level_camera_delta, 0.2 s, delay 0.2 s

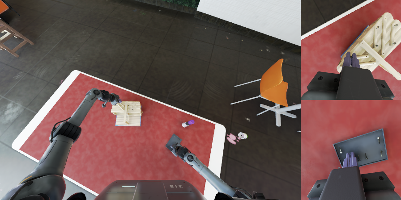R 209 1032 -67, -16 98 16, 71 0 70, 2. L -284 880 330, 27 95 16, 50 0 -87, 6. Base. Head 0 69. Camera 1050, 0 93 36, 100 0 0

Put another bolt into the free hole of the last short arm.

R500502499500500500499 L500501499500500500515 B500500500 E501500
